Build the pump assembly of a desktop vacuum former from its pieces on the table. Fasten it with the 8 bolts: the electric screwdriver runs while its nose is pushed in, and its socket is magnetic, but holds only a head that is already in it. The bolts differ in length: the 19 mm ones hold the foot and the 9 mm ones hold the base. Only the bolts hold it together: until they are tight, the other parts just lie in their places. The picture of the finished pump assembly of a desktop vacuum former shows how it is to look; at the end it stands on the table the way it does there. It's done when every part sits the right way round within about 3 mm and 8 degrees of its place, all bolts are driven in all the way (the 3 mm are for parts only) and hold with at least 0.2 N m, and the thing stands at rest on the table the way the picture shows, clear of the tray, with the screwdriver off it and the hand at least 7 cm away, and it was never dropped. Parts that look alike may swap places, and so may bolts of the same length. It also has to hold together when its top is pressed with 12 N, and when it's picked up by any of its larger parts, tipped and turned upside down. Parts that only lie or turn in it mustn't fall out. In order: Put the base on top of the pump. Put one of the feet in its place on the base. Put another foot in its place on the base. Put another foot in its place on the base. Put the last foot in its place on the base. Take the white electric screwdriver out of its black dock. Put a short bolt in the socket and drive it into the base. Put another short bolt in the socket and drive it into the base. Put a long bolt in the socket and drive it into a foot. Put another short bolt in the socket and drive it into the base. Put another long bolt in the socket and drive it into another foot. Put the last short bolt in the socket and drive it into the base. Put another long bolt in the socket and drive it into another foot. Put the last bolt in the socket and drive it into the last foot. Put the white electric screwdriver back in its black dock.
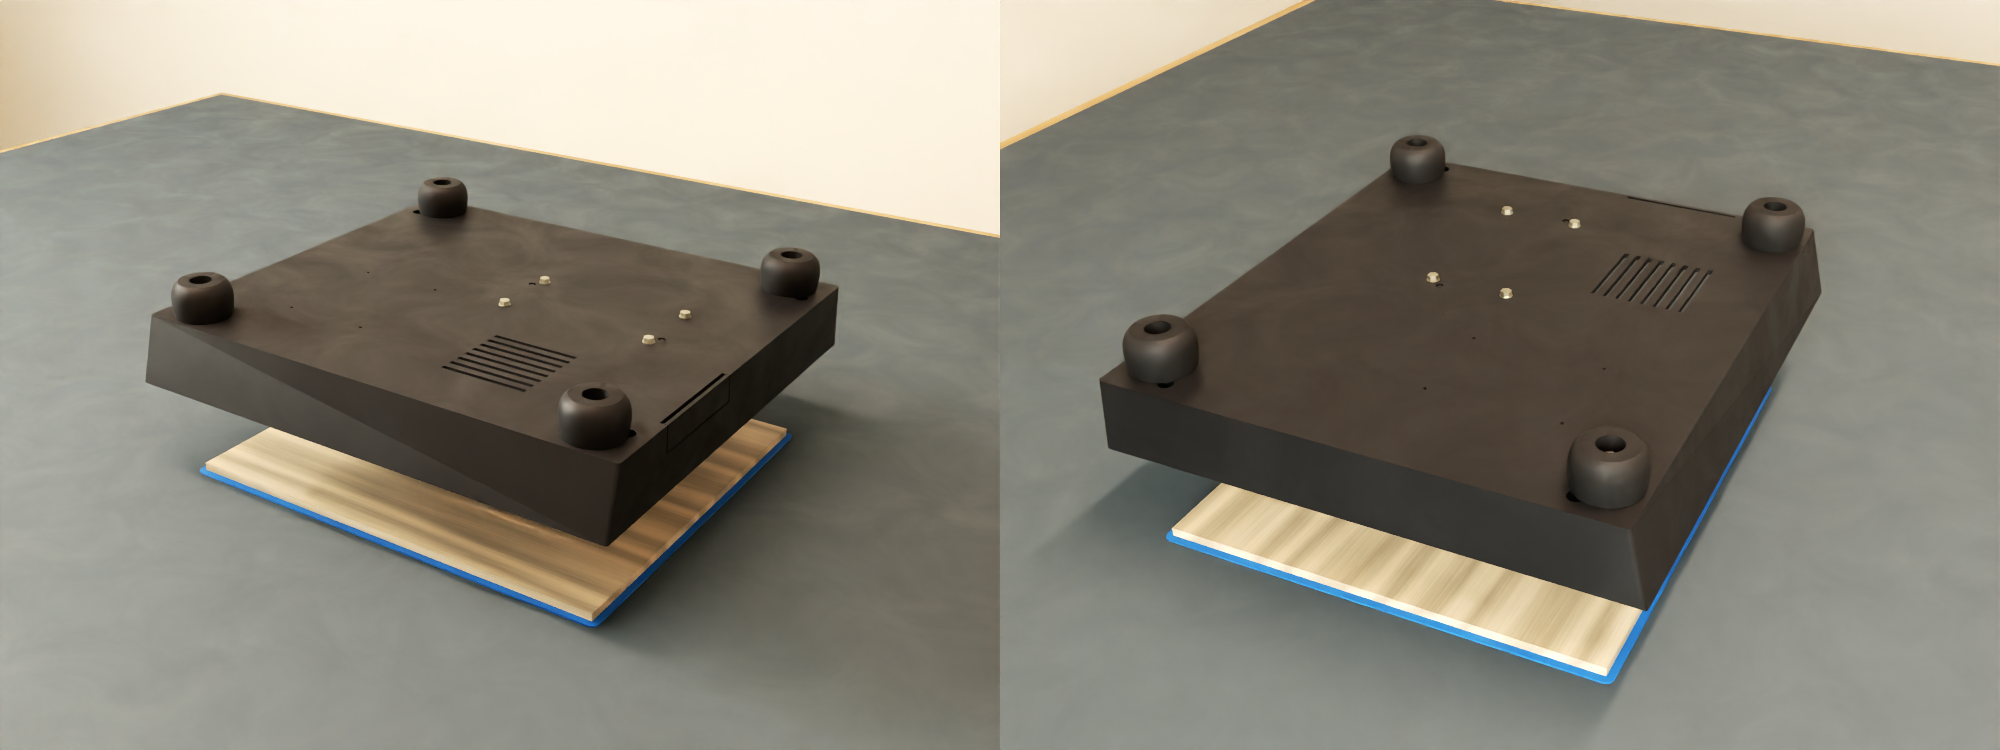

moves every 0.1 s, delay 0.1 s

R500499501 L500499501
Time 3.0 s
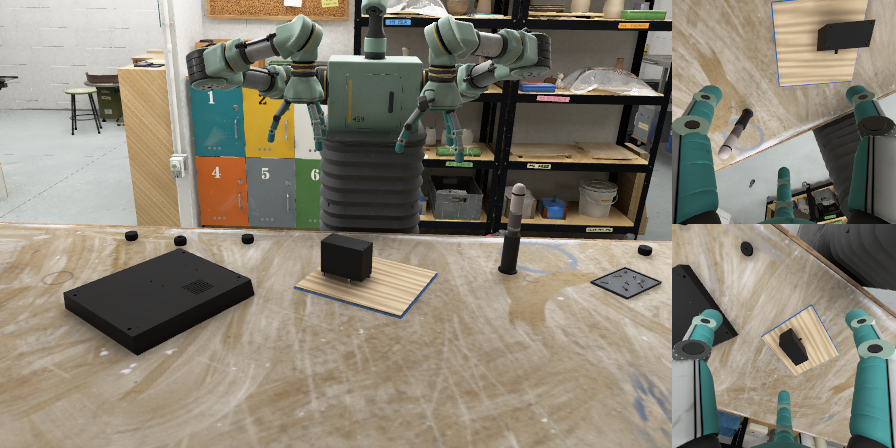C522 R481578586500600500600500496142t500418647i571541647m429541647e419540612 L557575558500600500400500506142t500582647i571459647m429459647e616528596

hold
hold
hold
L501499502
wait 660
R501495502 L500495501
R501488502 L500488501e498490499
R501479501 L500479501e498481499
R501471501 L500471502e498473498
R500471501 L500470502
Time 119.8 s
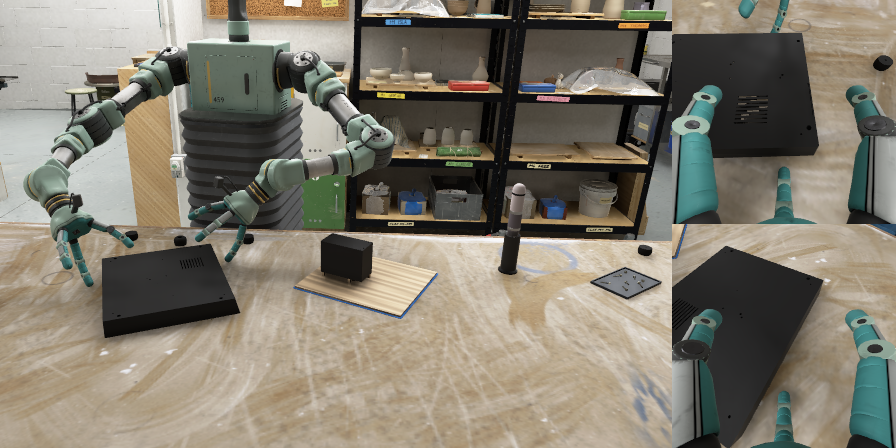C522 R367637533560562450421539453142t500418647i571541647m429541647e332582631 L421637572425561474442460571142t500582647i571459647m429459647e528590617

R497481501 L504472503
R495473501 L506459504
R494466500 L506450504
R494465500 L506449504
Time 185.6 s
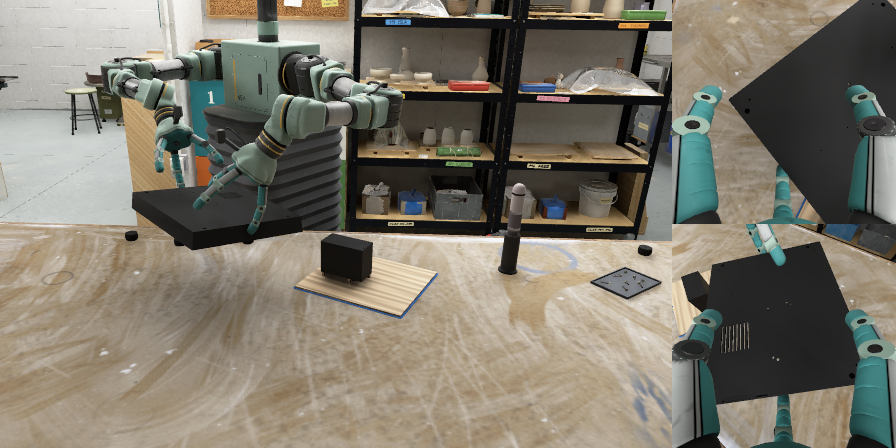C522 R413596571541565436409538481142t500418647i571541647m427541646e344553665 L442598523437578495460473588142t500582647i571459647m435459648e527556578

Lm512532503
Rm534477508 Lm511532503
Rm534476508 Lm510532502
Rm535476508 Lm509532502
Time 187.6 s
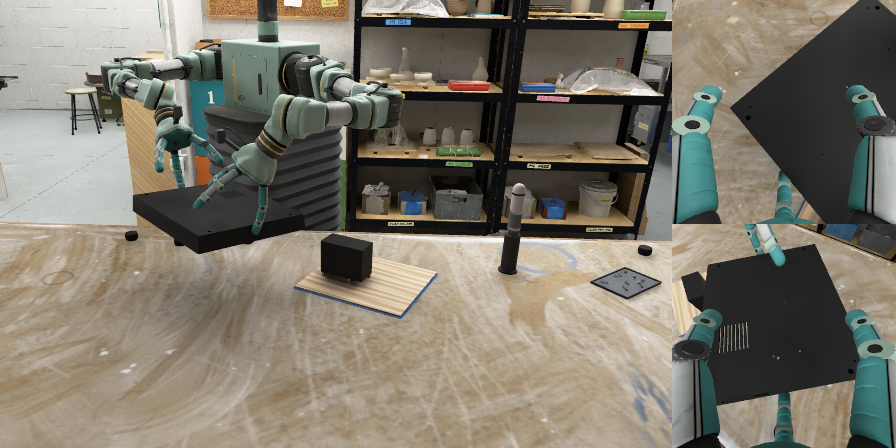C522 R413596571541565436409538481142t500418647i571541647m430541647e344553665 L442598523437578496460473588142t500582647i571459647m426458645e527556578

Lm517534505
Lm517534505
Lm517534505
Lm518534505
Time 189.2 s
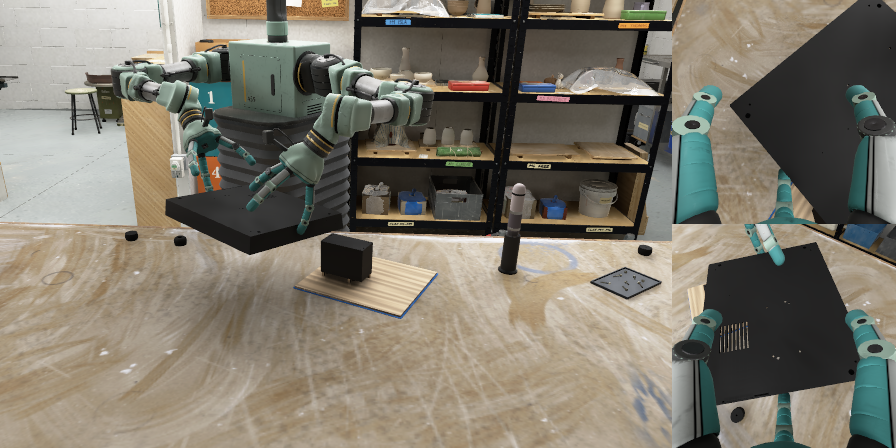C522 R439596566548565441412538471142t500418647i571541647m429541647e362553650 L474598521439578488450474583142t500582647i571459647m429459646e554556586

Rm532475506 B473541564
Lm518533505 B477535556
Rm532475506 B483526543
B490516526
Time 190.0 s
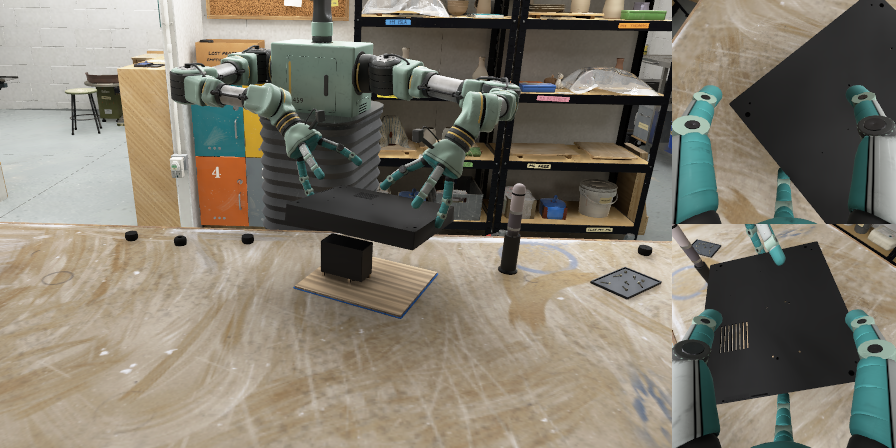C522 R497596564560565454421538451142t500418647i571541647m428540646e401553629 L542598529443578474433473569142t500582647i571459647m430459647e603556609

Lm516533505
hold
hold
Rm534476506 Lm516533505
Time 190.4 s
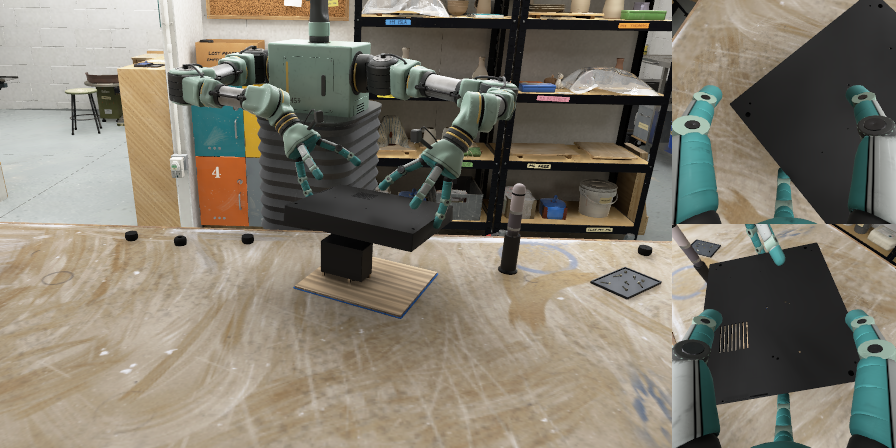C522 R498596564560565454421537451142t500418647i571541647m428540646e401553629 L542598529443578474433473569142t500582647i571459647m430459647e603556610

hold
Rm534477506
Lm516533504
hold
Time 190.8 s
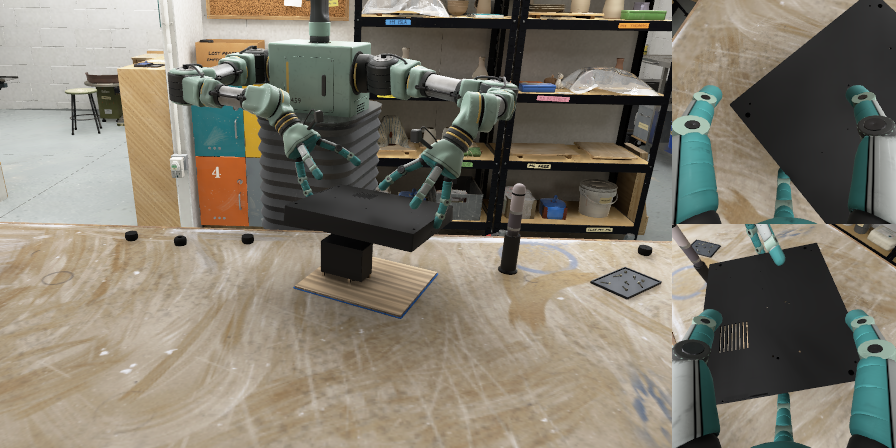C522 R497596564560565454421538451142t500418647i571541647m429541647e401553629 L542598529443578474433473569142t500582647i571459647m429459647e603556610

hold
Rm533476507 Lm515533504
hold
Lm514532504
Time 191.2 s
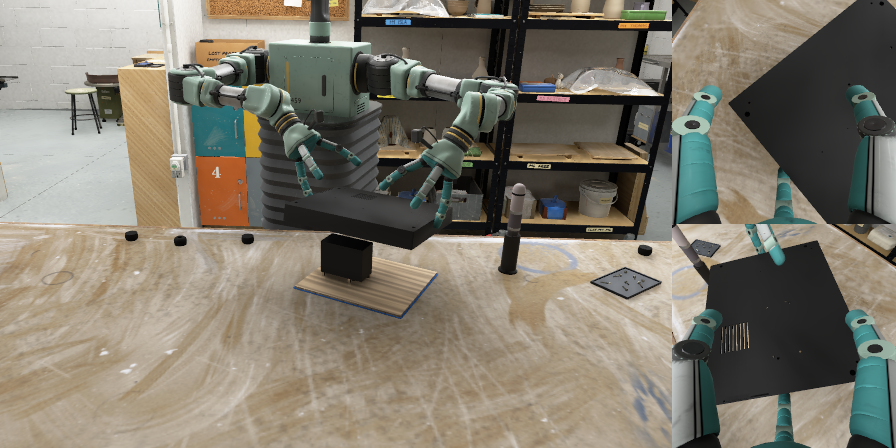C522 R497596564560565454421538451142t500418647i571541647m429541646e401553629 L542598529443578474433473569142t500582647i571459647m430459647e603556610

hold
Rm533475507 Lm513532504
hold
Lm513532503
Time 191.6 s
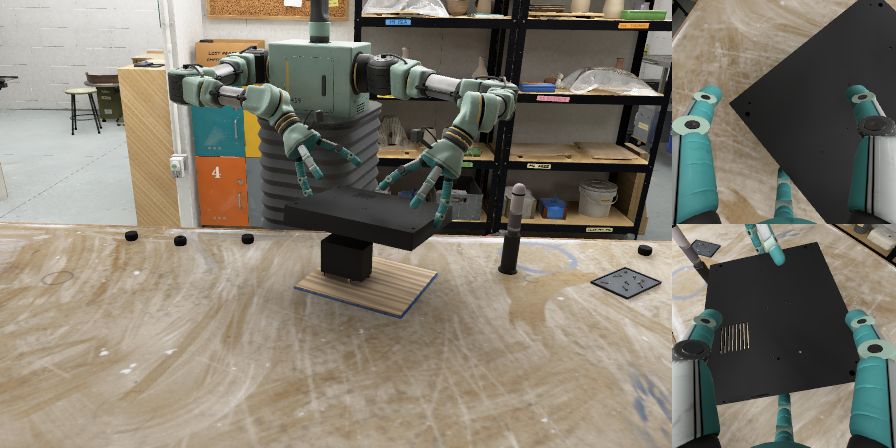C522 R497596564560565454421538451142t500418647i571541647m429542646e401553629 L542598529443578474433473569142t500582647i571459647m430459647e603556610

Lm512532503
hold
hold
Lm513532504
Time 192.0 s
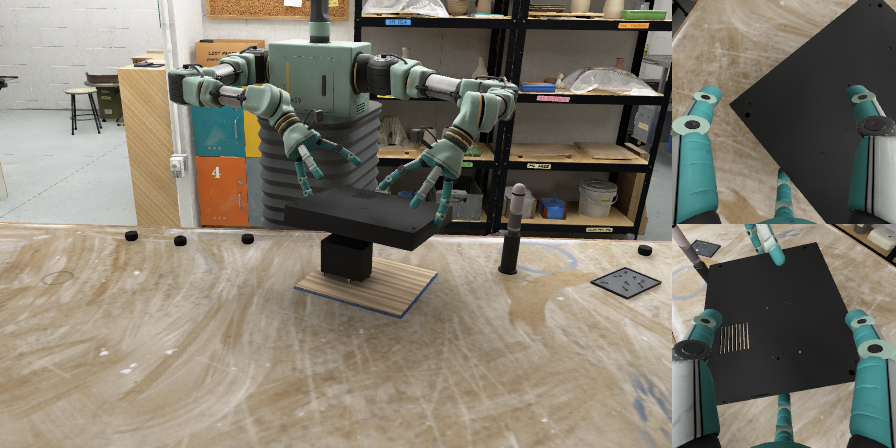C522 R497596564560565454421538451142t500418647i571541647m429542646e401553629 L542598529443578474433473569142t500582647i571459647m429459647e603556610

Rm533474507
hold
hold
Rm534475507
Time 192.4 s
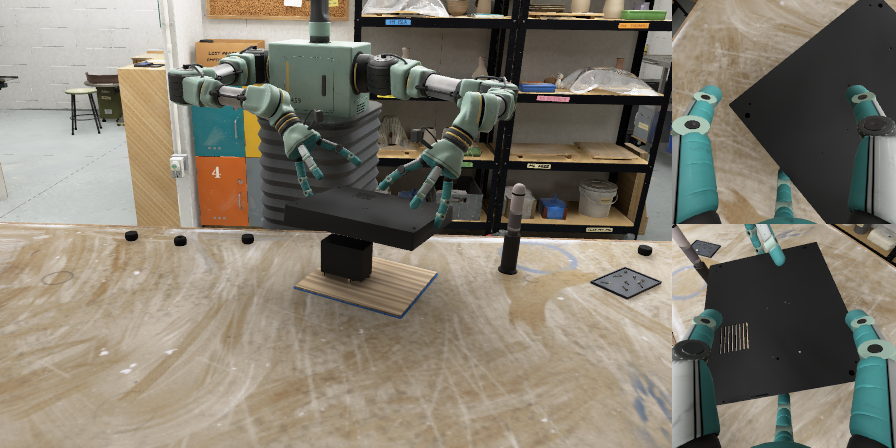C522 R497596564560565454421538451142t500418647i571541647m428541646e401553629 L542598529443578474433473569142t500582647i571459647m429459646e603556610

hold
hold
hold
hold
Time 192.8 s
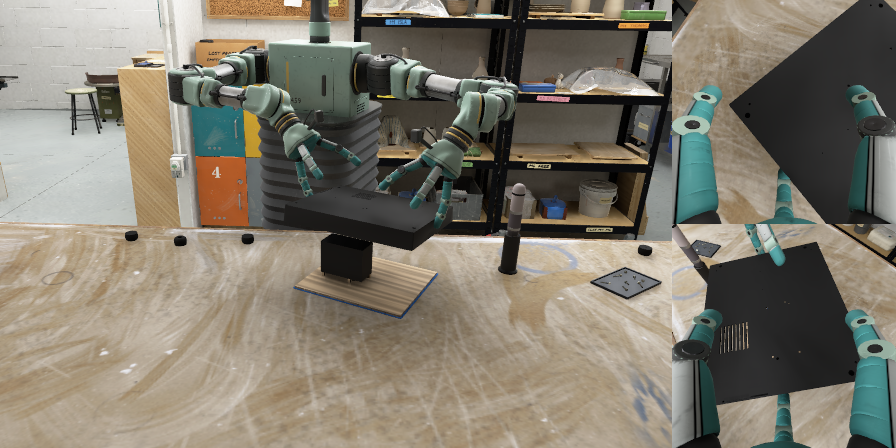C522 R497596564560565454421538451142t500418647i571541647m428541646e401553629 L542598529443578474433473569142t500582647i571459647m429459646e603556610

hold
Rm535475507
hold
hold
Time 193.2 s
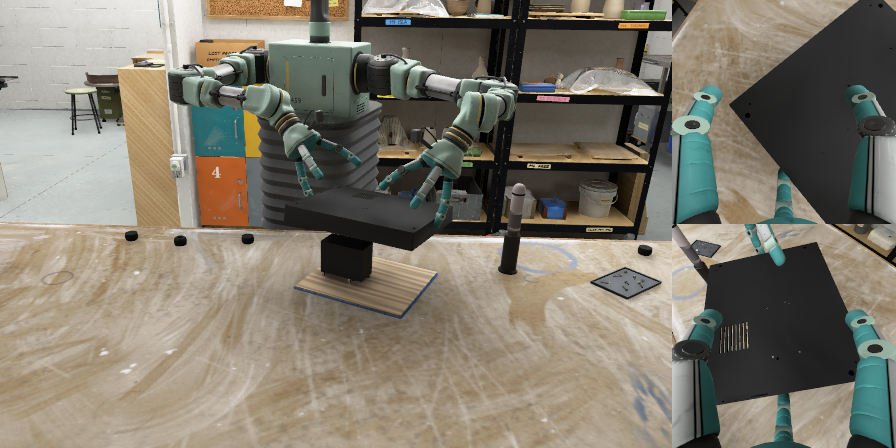C522 R497596564560565454421538451142t500418647i571541647m428541646e401553629 L542598529443578474433473569142t500582647i571459647m429459646e603556610

hold
Rm535476507
hold
hold
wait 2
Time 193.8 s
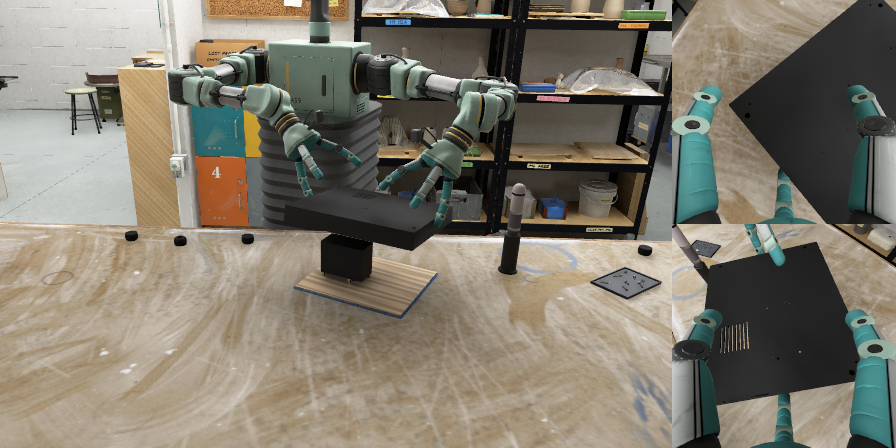C522 R497596564560565454421538451142t500418647i571541647m429541646e401553629 L542598529443578475433473569142t500582647i571459647m429459646e603556610

hold
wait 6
Lm513533505
Rm534475508
hold
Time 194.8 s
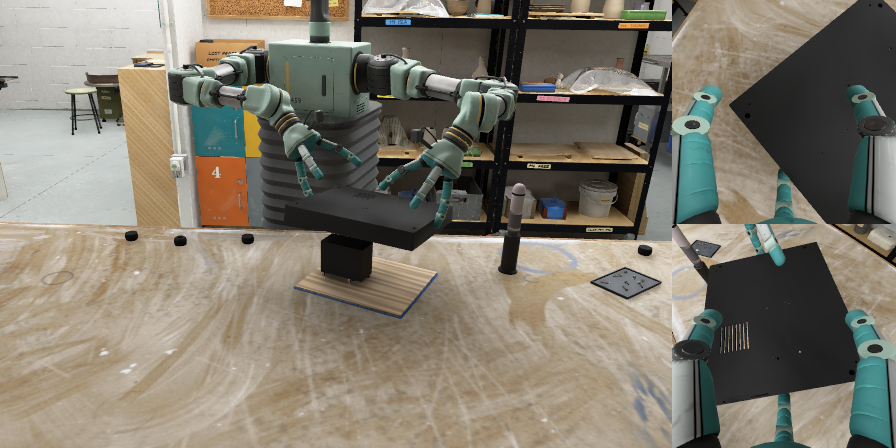C522 R497596564560565454421538451142t500418647i571541647m429541646e401553629 L542598529443578475433473569142t500582647i571459647m428459646e603556610

hold
hold
Rm534475507 Lm515534505
hold
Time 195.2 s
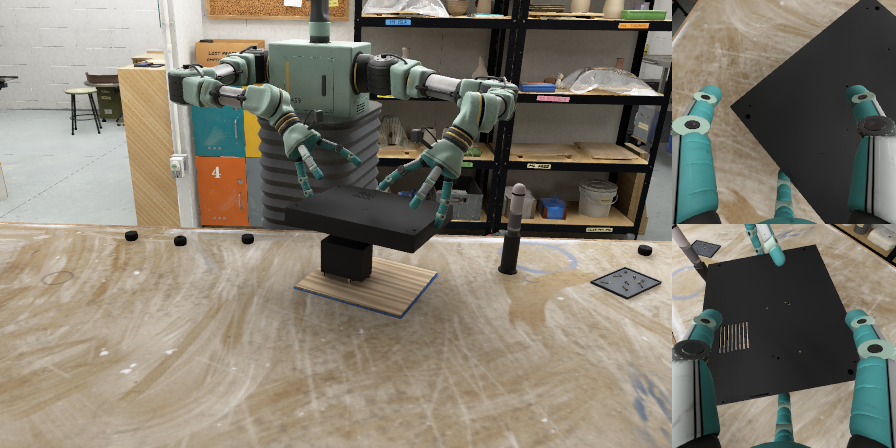C522 R497596564560565454421538451142t500418647i571541647m429541647e401553629 L542598529443578475433473569142t500582647i571459647m427458646e603556610

hold
Lm516534505
Rm534474506
Lm516535504
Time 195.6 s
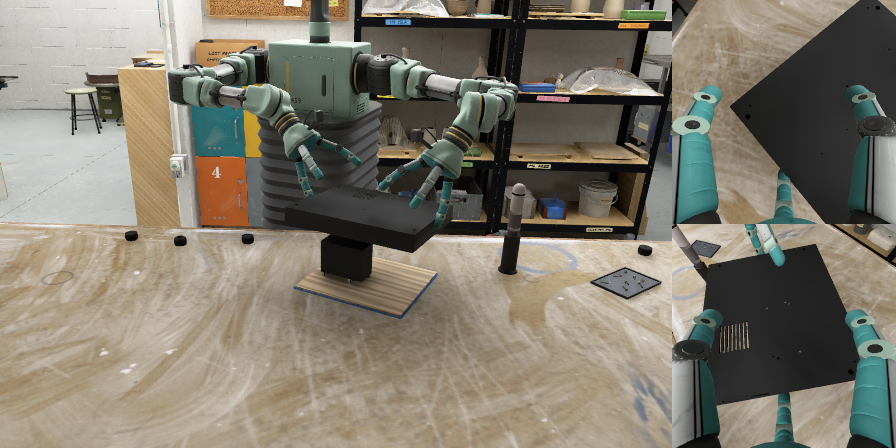C522 R497596564560565454421538451142t500418647i571541647m429541647e401553629 L542598529443578475433473569142t500582647i571459647m428458646e603556610

Lm516535504
Lm516535504
hold
Rm533475506 Lm515534504
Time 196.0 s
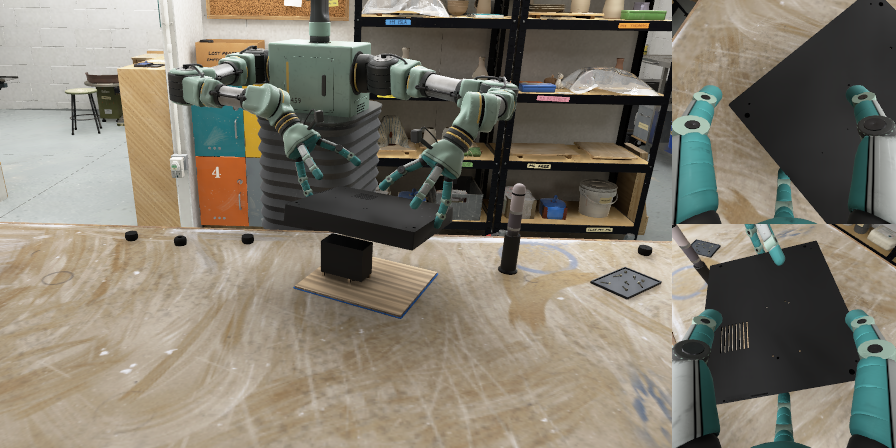C522 R497596564560565454421538451142t500418647i571541647m430541647e401553629 L542598529443578474433473569142t500582647i571459647m429459647e603556610

hold
R508497499m532475506 L490499505
R507501499497500495500 L489503505504498504500
R507508499498500494500m532476506 L489510505
